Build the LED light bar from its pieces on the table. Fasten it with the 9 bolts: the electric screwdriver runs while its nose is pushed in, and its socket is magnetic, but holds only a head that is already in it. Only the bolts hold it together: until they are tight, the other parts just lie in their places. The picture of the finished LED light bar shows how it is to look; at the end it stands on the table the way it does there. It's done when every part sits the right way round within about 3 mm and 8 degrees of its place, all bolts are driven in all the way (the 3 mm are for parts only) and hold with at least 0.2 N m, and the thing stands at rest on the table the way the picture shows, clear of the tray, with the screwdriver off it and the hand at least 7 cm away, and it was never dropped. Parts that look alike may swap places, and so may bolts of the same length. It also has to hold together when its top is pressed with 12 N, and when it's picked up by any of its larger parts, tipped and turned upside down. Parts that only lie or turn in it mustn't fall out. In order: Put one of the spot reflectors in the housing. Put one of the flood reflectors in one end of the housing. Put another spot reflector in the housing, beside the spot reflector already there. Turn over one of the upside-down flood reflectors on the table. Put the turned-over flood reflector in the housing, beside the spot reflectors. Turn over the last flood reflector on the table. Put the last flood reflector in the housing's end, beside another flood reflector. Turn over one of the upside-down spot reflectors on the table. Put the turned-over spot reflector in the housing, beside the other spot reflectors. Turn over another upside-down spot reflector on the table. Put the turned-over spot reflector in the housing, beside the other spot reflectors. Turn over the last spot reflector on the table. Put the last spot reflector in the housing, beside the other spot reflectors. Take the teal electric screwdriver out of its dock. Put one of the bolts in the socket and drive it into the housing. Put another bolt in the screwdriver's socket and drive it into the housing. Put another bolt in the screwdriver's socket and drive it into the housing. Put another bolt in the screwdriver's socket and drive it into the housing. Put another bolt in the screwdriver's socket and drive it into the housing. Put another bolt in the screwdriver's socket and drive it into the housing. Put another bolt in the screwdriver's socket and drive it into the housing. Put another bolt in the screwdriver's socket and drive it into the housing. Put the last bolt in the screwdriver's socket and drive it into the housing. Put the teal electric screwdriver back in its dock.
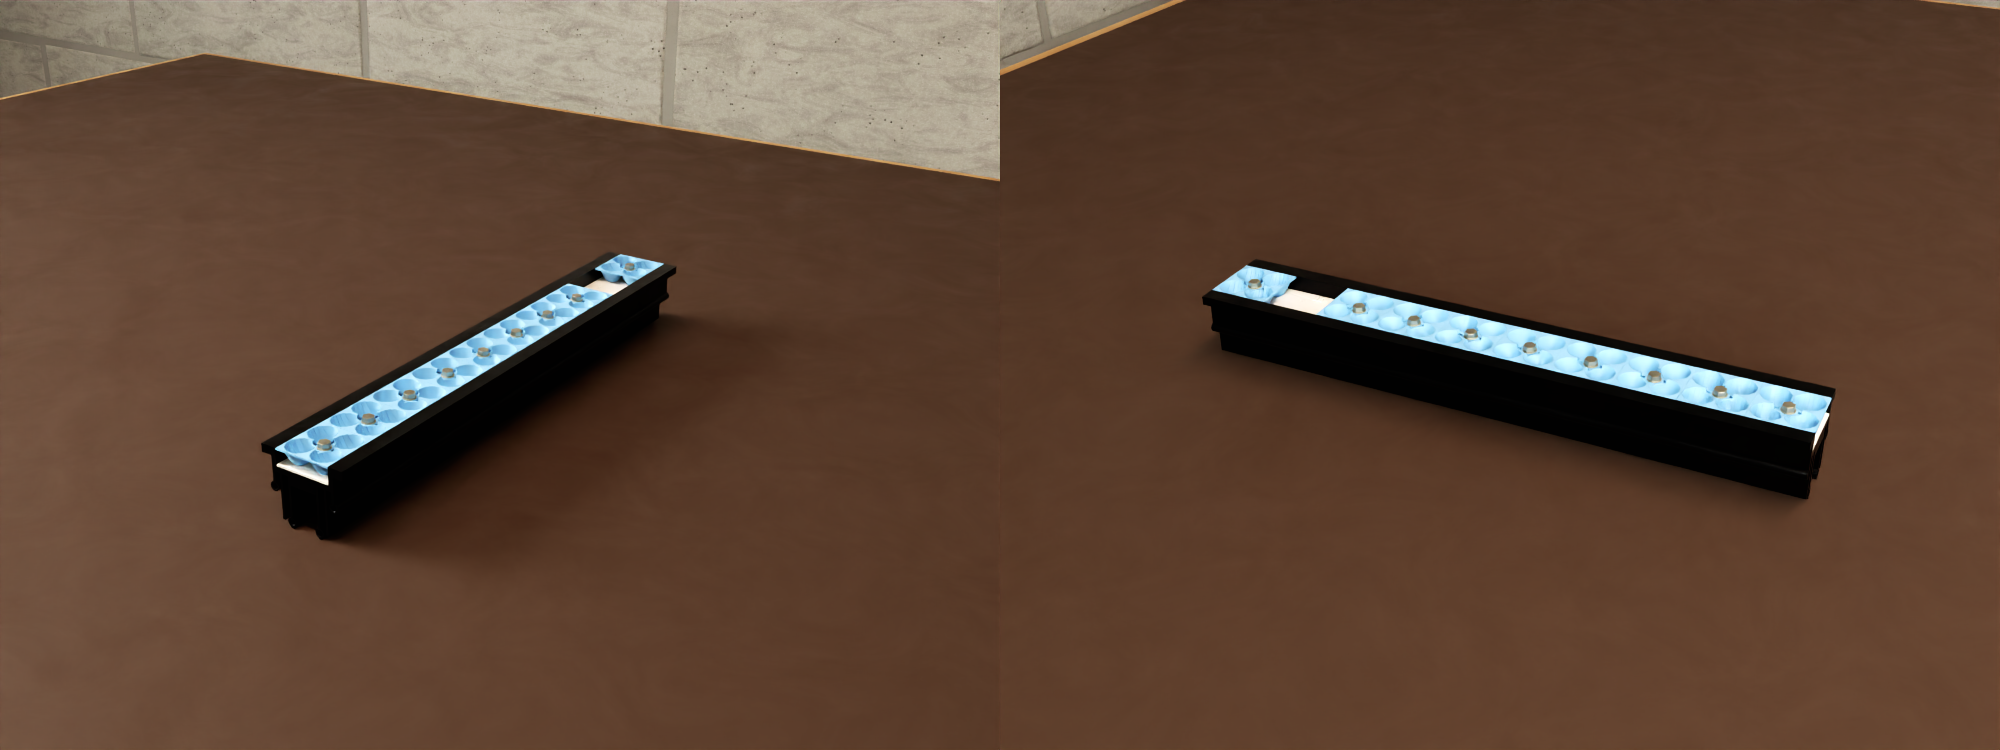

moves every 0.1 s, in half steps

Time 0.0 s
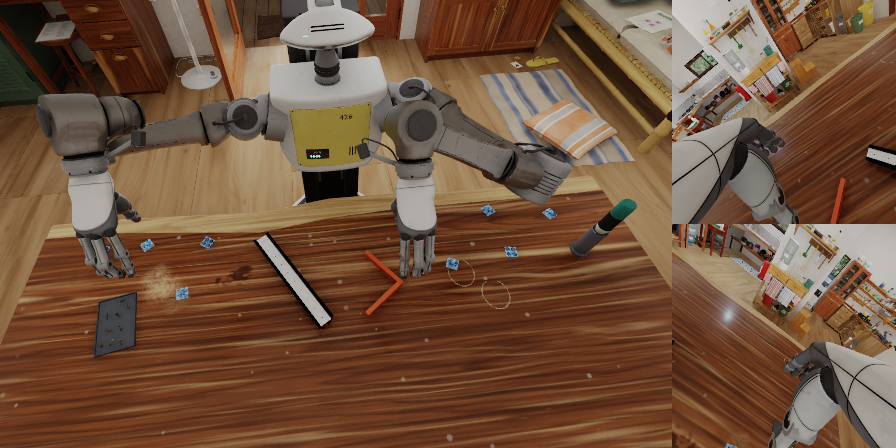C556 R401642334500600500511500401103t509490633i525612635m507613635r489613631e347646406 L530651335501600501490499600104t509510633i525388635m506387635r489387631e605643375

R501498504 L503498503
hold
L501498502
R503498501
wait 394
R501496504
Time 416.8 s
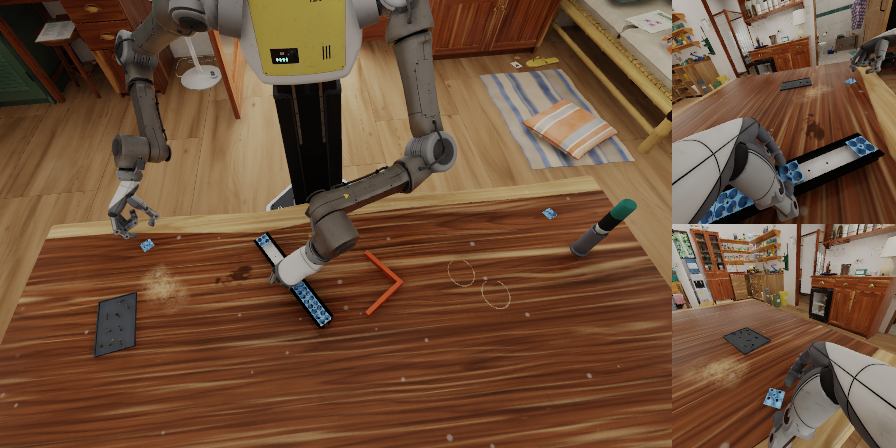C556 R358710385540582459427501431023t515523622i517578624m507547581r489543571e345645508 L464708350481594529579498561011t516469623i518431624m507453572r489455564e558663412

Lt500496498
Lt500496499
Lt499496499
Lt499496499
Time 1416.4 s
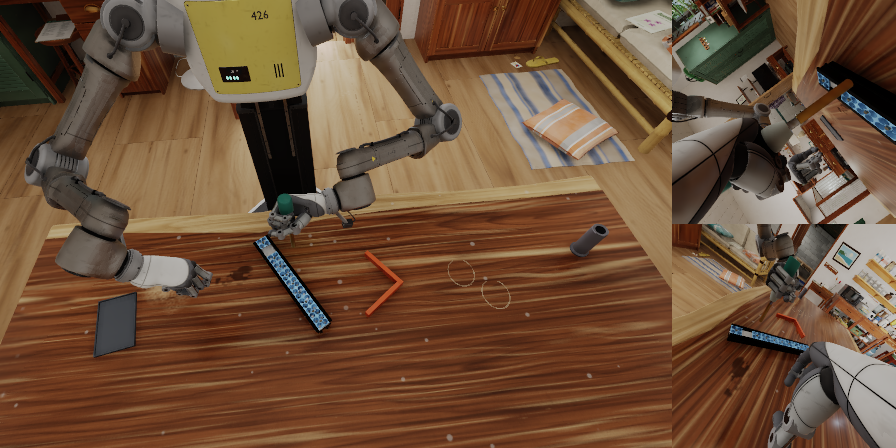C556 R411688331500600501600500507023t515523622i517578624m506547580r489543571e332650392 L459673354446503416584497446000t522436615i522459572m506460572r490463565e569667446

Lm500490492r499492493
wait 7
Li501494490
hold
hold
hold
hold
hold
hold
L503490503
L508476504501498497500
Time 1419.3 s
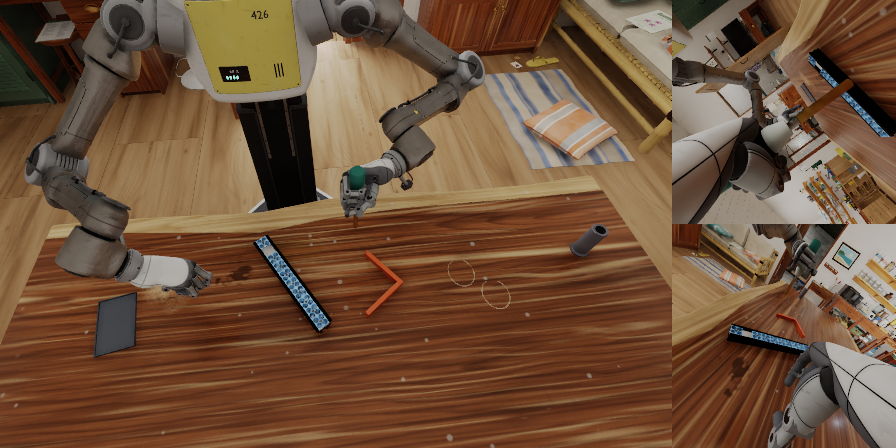C556 R412688331500600501600500507023t515523622i517578624m506547580r489543571e332650392 L509654355482504402598495481000t522436615i522459572m506460572r490463566e586648476

L602502512500474500500e517452560
L602502510500474500500e518444551
L602500510499476498500e518440543
L602500512499476498500r499493493
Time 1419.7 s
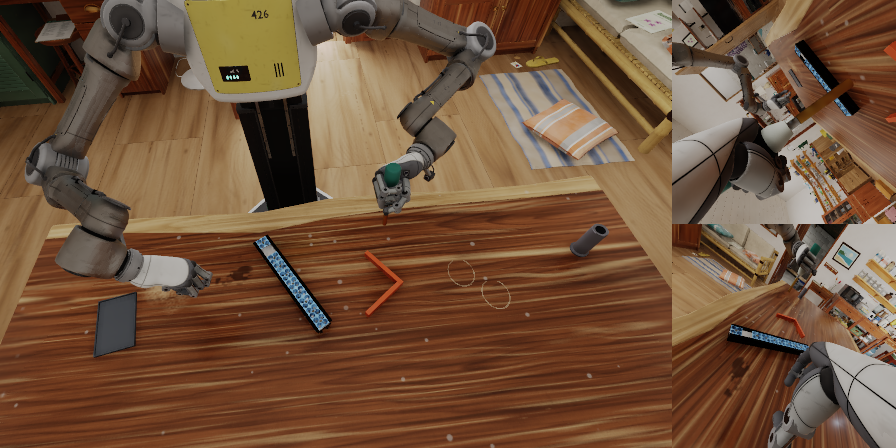C556 R412688331500600501600500507023t515523622i517578624m506547580r489543571e332650392 L530654357498504400600495498000t522436615i522459572m506460572r490463566e592633486

L603500514500474500500e507452542
L605500513500474500500e499470542
L604500511500474500500
L604500509500474500500
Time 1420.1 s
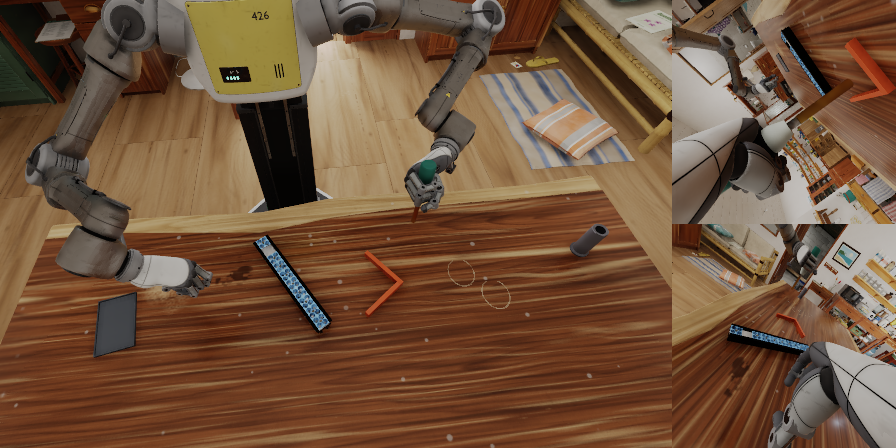C556 R412688331500600501600500507023t515523622i517578624m506547580r489543571e332651392 L552654358515504401599495515000t522436615i522459572m506460572r489463565e594623493

L608498510502474499500e486496536
L609498514502472499500
L610500516499472498500
L610500516500474500500e489504525
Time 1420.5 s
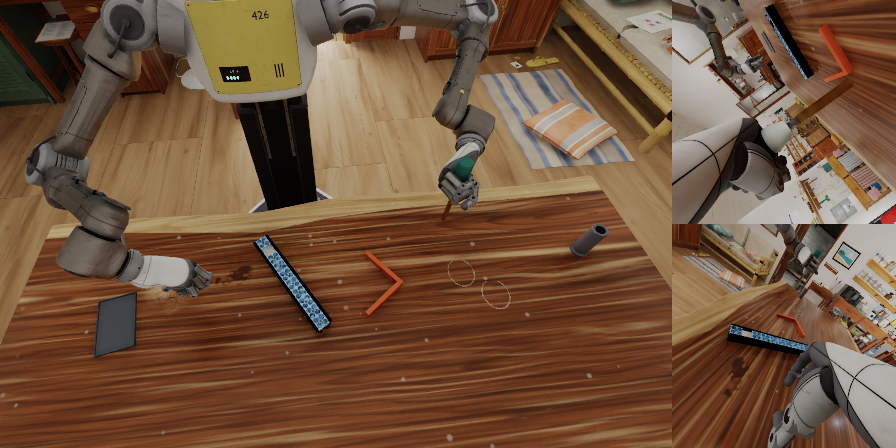C556 R412688331500600501600500507023t515523622i517578624m506547580r489543571e332651392 L574654360532504405595495532000t522436615i522459572m506460572r489463565e591622501

L609498512500474500500m501490492e491502518
L609500512500474500500e483528518
L607502514500474500500e475544521
L605502515500474500500m500490492
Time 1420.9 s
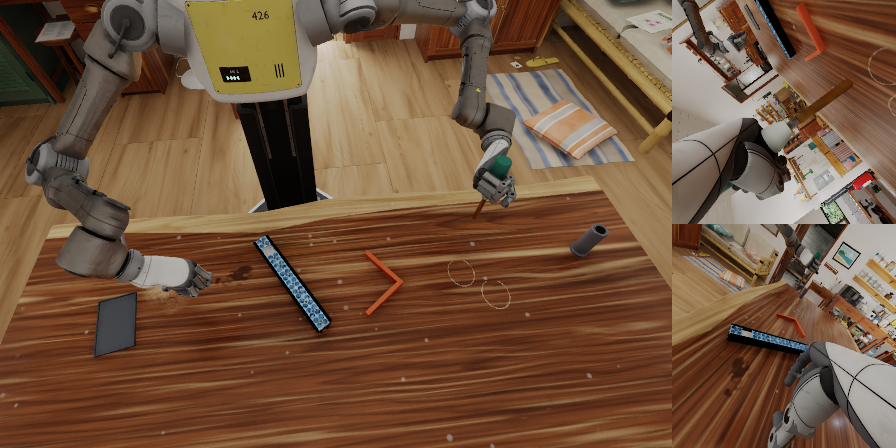C556 R412688331500600501600500507023t515523622i517578624m506547580r489543571e332651392 L597654362547504412588495547000t522436615i522459572m507460572r489463565e590621503

L603500514500472500500
L602502512502474499500
L605502513502474499500r500492494
L605498513500474500500
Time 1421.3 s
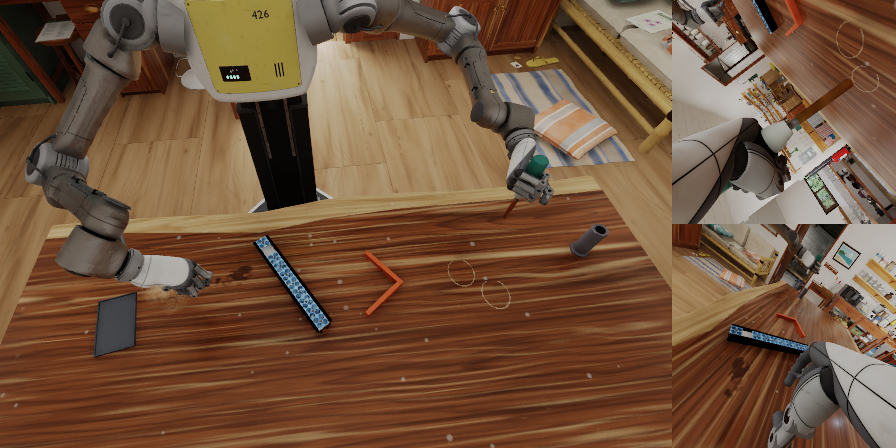C556 R412688331500600501600500507023t515523622i517578624m506547580r489543571e332650392 L618654364562503422578494562000t522436615i522459572m506460572r490463565e583636504

L604500515501474502500
L601498514501474502500e476566464
L602500512501474502500m499490492e479566454
L603500507500474500500
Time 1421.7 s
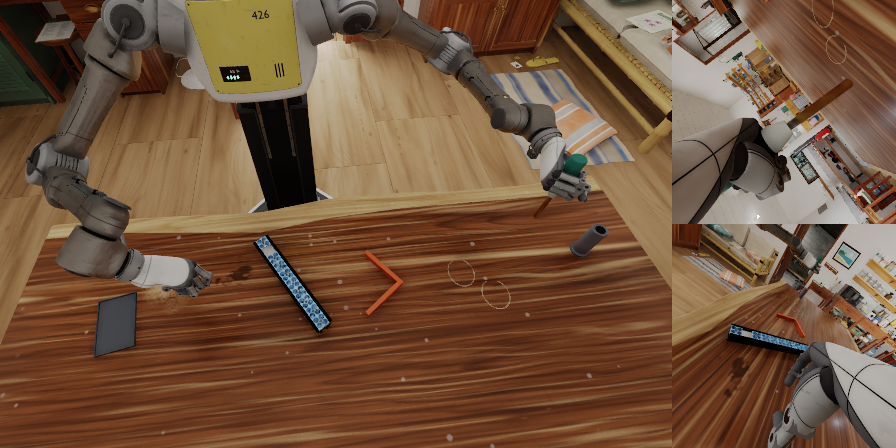C556 R412688331500600501600500507023t515523622i517578624m506547580r489543571e332651392 L640654367575503433567495574000t522436615i522459572m506460572r490463566e580646498

L605498507502474499500
L604500509503474501500
L598502511501476502500e500526441
L587504508500478500500
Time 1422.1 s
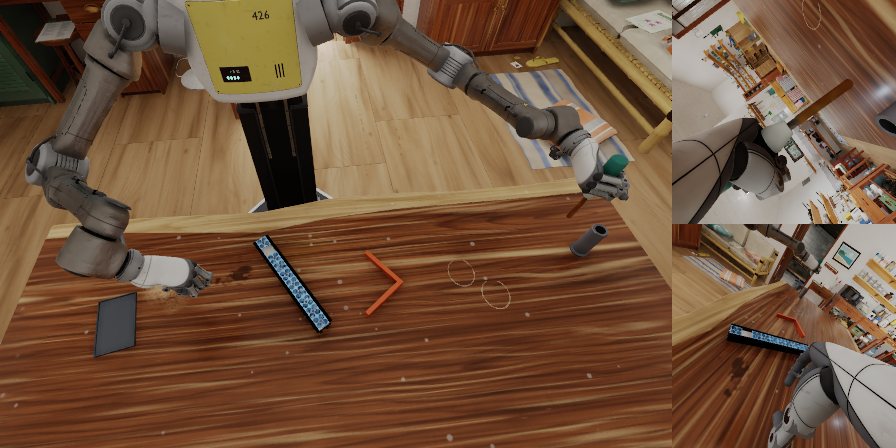C556 R412688331500600501600500507023t515523622i517578624m506547580r489543571e332650392 L663655369585503447553494585000t522436615i522459572m506460572r490463566e581651488

L563506505500484500500
L535508504501490502500i501494490
L515506501501494502500m500490492
Lr499493493
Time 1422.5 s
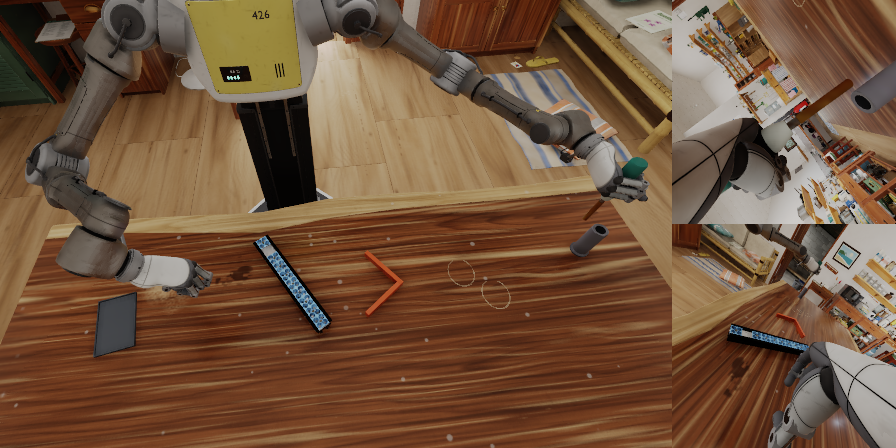C556 R412688331500600501600500507023t515523622i517578624m506547580r489543571e332650392 L672657369589503454546495588000t522436615i522459572m506460572r490463566e582652482

hold
hold
hold
hold
L499496503501500502500
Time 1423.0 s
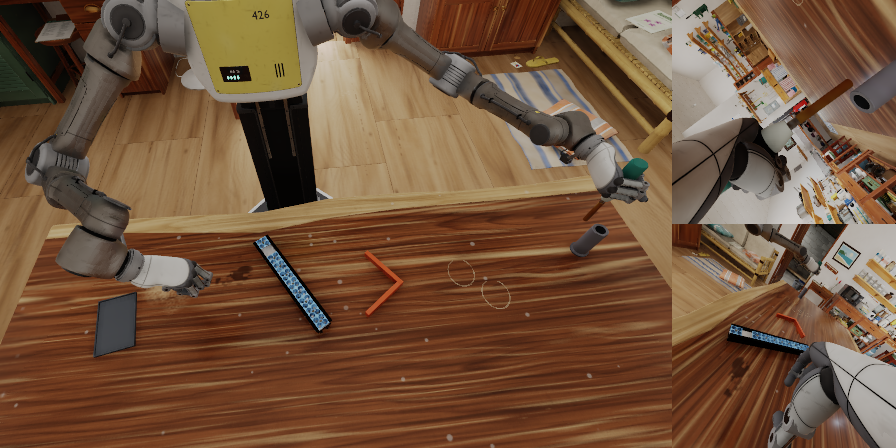C556 R412688331500600501600500507023t515523622i517578624m506547580r489543571e332650392 L673657369589503454546495589000t522436615i522459572m506460572r490463565e582653481

Li500494490
L497496503
hold
hold
hold
hold
hold
Lr499492494
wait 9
Lm501490492
hold
hold
hold
hold
Lm500490492
hold
hold
hold
Lm499490492
Li501494490
hold
hold
hold
Lr500493493
hold
hold
hold
hold
Li500494490
hold
hold
Lm500490492
hold
hold
Lr499492494
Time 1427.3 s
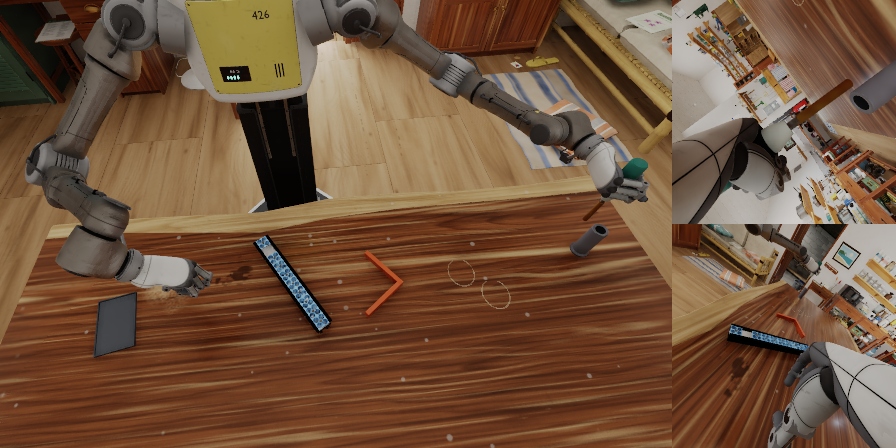C556 R412688331500600501600500507023t515523622i517578624m506547580r489543571e332650392 L673657369589504454546495589000t522436615i522459572m506460572r490463565e582653481

L502496499
L509494495499500503500
L518494490
L530496482499500503500
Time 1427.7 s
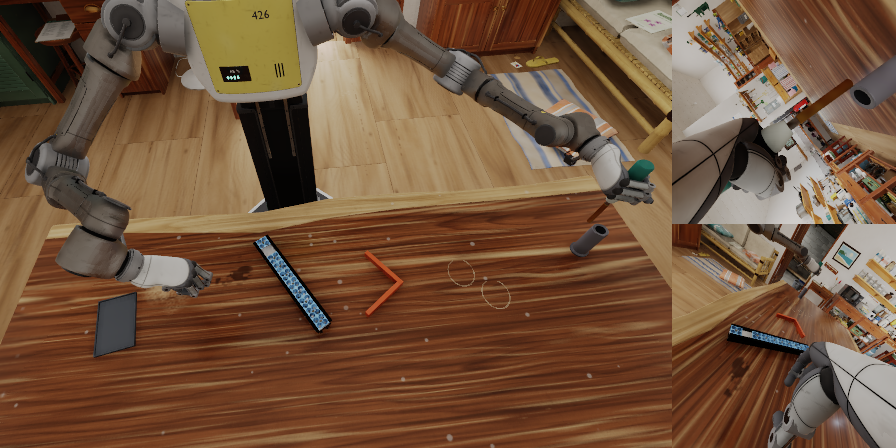C556 R412688331500600501600500507023t515523622i517578624m506547580r489543571e332650392 L675657368589504454546496589000t522436615i522459572m506460572r490463566e584650480

L534500481499500503500
L531504484
L521512493m501490493
L513520502500500500500
